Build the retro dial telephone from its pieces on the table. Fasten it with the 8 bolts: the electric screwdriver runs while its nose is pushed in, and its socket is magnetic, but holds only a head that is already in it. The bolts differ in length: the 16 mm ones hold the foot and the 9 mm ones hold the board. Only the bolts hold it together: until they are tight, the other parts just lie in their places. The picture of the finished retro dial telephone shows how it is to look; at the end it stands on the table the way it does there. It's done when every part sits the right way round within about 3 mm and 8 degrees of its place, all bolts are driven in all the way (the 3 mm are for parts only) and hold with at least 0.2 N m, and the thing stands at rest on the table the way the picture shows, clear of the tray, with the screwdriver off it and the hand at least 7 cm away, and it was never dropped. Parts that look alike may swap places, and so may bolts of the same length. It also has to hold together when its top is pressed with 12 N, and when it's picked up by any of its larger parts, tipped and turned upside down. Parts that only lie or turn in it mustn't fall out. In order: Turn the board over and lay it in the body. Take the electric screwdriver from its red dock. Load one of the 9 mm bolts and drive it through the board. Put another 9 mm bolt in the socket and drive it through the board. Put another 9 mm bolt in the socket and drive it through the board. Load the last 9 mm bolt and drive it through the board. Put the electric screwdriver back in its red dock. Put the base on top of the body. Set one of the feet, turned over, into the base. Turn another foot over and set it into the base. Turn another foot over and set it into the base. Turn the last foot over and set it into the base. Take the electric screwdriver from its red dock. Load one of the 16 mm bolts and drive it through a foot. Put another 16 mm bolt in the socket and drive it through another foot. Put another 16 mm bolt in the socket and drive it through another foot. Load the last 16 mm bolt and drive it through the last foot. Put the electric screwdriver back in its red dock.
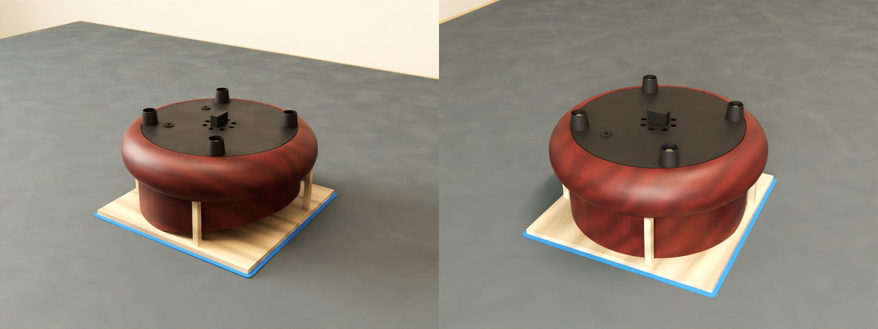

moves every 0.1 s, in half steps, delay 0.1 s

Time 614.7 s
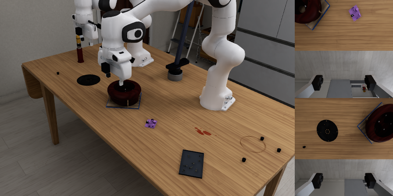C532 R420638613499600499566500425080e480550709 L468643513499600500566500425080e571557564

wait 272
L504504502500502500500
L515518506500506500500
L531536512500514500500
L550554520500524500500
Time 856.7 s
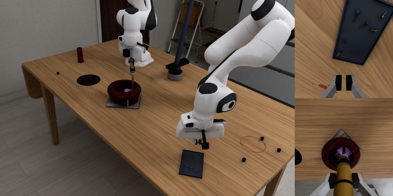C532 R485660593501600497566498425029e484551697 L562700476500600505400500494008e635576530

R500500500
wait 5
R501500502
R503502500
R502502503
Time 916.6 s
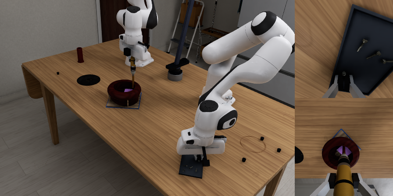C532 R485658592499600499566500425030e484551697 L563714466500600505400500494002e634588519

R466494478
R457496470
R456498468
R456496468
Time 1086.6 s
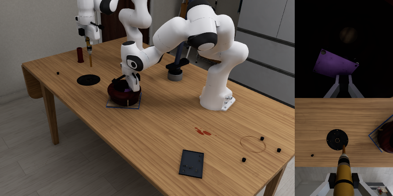C532 R418647635499600500566500425030e486550721 L483700590504600507462495593000e559583529

hold
hold
hold
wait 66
L500500500500500500514
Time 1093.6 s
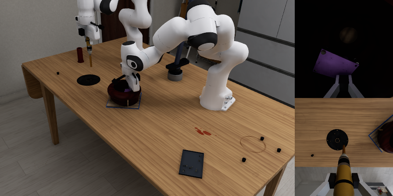C532 R418647635499600500566500425030e486550721 L483700590504600507462496593000e559583529

L500500500500500500509
hold
hold
hold
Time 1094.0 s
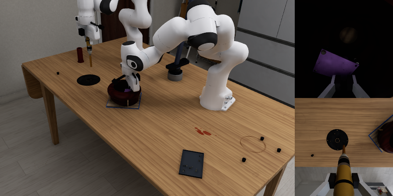C532 R418647635499600500566500425030e486550721 L483700590504600507462496593008e559583529

hold
hold
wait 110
L499498498
L496494498
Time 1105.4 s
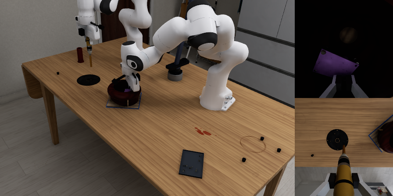C532 R418647635499600500566500425029e486550721 L483700590504600507462495593008e559583529

L493492498
L493490498
L492484496
L491474494
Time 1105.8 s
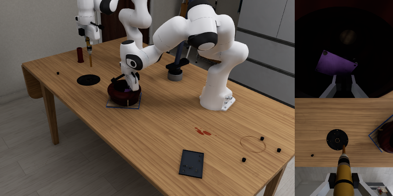C532 R418647635499600500566500425030e486550721 L482698590504600507462495592008e560583529

L488470494
L485470494500500500540
L485476494498512501540
L487486492497528502540
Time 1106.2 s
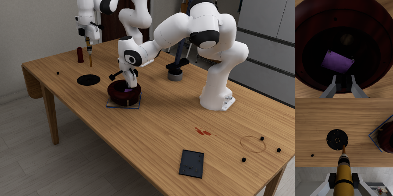C532 R418647635499600500566500425029e486550721 L479692589504600506463496593008e562581529

L487492492495544504540
L484496489495554506540
L484498489495552506529
L488500491495542506500
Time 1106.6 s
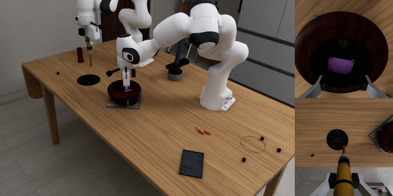C532 R418647635499600500566500425030e486550721 L476690587502600502496498600064e562582529

L492498496495526504500
L496498498498510501500
hold
hold
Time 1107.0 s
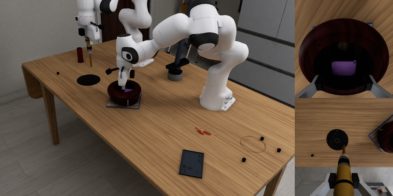C532 R418647635499600500566500425030e486550721 L474690586500600500512500599071e561582528

hold
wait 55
L500504500
L500512500
L500520500500502500500
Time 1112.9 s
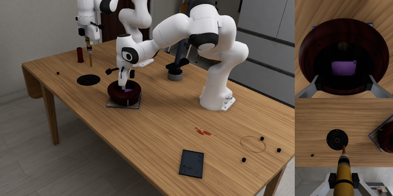C532 R418647635499600500566500425029e486550721 L474690586500600500512500599071e561583528

L500522500
L500522500
L500520500e491514494
L502518499
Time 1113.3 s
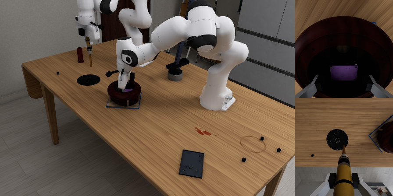C532 R418647635499600500566500425029e486550721 L474695586500600500513500599071e559585528

L500518500
L500516500
L500510500
hold
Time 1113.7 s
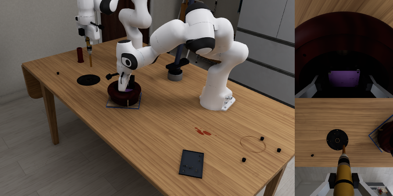C532 R418647635499600500566500425029e486550721 L474699586500600500513500599071e557587527

hold
hold
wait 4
L500502500
hold
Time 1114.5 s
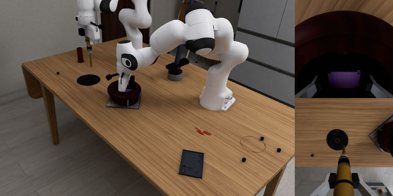C532 R418647635499600500566500425029e486550721 L474699586500600500513500599071e557587527

L500502500
L500502500
L500504500
hold
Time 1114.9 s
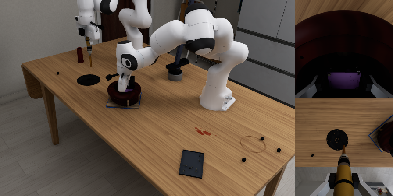C532 R418647635499600500566500425029e486550721 L474699586500600500513500599071e557587527

L500502500
L500502500
hold
L500502500
